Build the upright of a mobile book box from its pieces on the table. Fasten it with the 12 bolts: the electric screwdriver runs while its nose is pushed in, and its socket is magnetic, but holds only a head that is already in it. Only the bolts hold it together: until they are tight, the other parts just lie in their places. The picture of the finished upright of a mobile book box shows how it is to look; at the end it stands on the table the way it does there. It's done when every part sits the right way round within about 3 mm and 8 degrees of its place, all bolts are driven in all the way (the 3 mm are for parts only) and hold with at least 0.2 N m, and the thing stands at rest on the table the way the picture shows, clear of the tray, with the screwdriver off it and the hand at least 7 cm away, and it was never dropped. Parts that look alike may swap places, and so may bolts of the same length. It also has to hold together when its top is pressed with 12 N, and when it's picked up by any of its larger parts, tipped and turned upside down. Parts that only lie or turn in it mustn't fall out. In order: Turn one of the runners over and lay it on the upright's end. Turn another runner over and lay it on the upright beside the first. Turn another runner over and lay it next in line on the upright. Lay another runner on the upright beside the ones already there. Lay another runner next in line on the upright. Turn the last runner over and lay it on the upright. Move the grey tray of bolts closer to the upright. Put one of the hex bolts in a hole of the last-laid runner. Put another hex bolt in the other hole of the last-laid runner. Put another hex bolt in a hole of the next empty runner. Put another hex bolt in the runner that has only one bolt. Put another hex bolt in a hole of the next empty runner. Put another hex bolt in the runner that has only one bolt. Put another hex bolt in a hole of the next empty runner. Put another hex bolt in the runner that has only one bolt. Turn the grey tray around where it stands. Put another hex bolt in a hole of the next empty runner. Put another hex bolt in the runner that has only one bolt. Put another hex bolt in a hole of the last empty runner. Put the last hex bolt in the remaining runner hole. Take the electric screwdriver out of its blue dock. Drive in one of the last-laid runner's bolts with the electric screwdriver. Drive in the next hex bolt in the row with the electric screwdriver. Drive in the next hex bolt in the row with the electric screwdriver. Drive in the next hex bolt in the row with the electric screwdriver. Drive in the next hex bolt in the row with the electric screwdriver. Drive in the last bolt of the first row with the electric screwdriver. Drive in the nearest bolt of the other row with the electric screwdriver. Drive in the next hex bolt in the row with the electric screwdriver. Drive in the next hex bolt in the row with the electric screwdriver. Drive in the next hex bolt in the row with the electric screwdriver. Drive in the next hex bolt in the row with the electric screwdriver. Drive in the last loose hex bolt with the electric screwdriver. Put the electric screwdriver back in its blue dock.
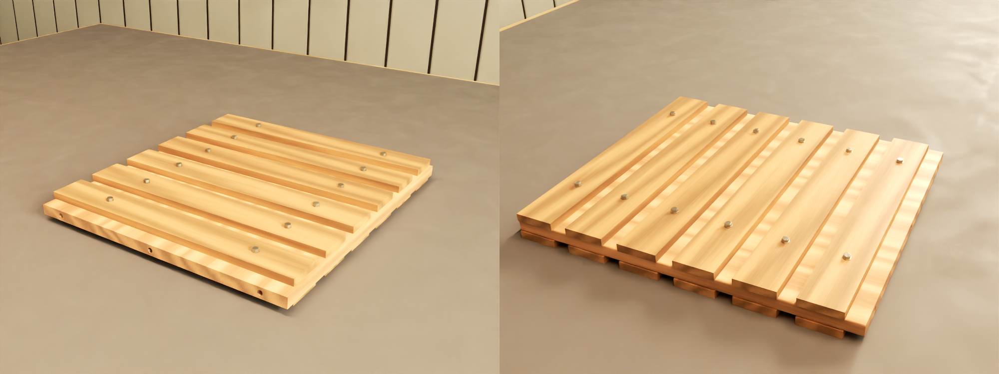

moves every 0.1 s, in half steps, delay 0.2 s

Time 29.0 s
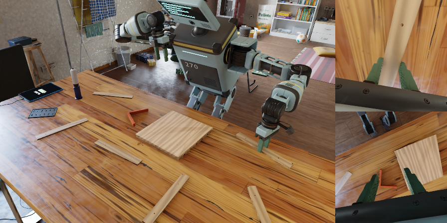C532 R494620584521598497563484424056e434598638 L607680475496600501420497440035e659619534

R478496476503526474500 L443472532502530523500
R480496474505524474500 L436470537499528524500
R480498474507522473500 L434470538498528524500
R480494474507522475500 L434468536498528524500
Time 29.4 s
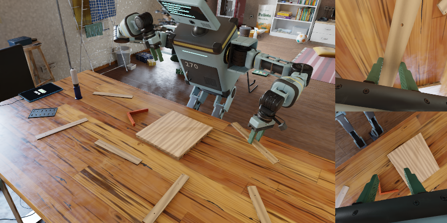C532 R489619579539592492542475413056e431602642 L596674481480598504411483457035e661618535

R480494476507524473500 L434468536497526526500
R478494476507524473500 L432468536495526526500
R478496476509522473500 L434466538493526525500
R480494474509520473500 L432466538493526525500
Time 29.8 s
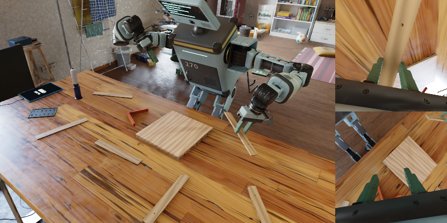C532 R485618573555583489521474406056e429607644 L581667489463593508409466476035e661618535

R480494474511518472500 L434468536493526527500
R479494474511518472500 L434468536491524527500
R479494474513518472500 L434466538489524526500e491494494
R478492476513518472500e502524490 L432464538489524526500
